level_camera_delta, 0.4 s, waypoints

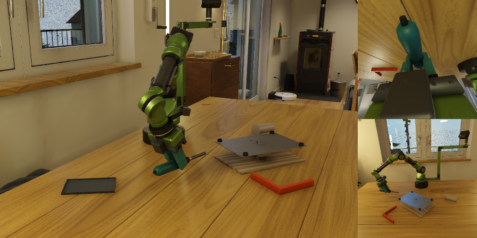R -2 416 1065, 31 88 35, -75 0 66, 30. Camera 1244, 0 26 97, 100 -1 0

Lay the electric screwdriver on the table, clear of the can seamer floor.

R494522498501500499470
